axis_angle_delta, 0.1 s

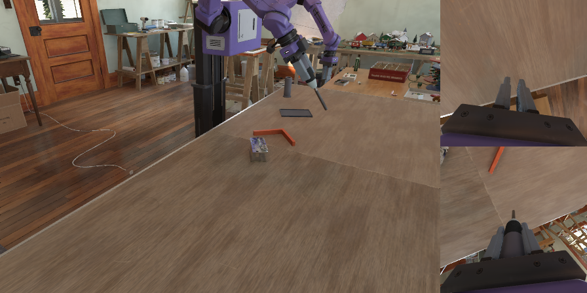R 596 -418 284, 50 24 -83, -2 96 26, 34. L 458 370 92, 0 -1 -100, -87 49 0, 17. Base. Camera 920 -1443 524, -50 74 -45, 83 55 0

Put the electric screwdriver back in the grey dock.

right position: 1.6 4.0 1.2; rotation: 0.73 -0.37 -0.57 11.6; gripper: 0.1
left position: 0.0 0.0 0.0; rotation: 0.96 0.08 0.26 0.2
base: 0.0 0.0 0.0
